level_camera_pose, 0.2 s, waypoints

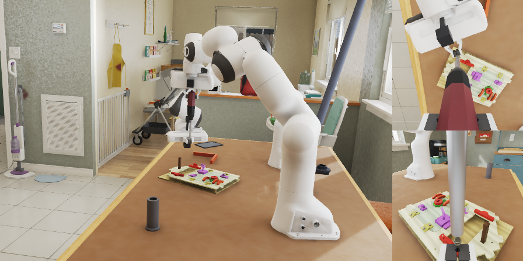R -13 460 1834, 18 9 -98, -98 0 -18, 2. L -11 235 1821, 0 100 2, 99 0 -16, 34. Camera 590, 1 22 98, 100 -4 0
R497615709518509402402500482002 L497559705500600502599500484034

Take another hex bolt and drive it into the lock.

R497615709518509402402500482000 L497560705500600502599500484000
